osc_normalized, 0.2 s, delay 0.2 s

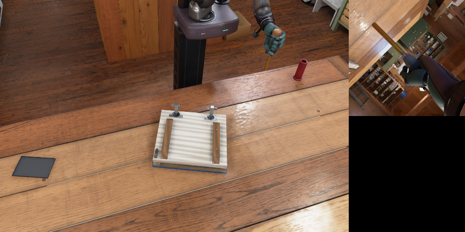R 455 153 320, 71 -70 -6, 67 69 -27, 0, tips 35 63 103, 20 36 70, 6 35 71, -9 28 71, -21 27 71. Base. Camera 1365 -565 1087, -64 21 -74, 30 95 1

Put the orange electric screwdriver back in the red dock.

[-0.070, 0.279, 0.007, 0.000, 0.000, 0.000, 1.00, 0.000, 0.000, 0.000, 0.000, 0.000, 0.000, 0.000, 0.000, 0.000, 0.000, 0.000, 0.000, 0.000, 0.000, 0.000, 0.000, 0.000, 0.000]
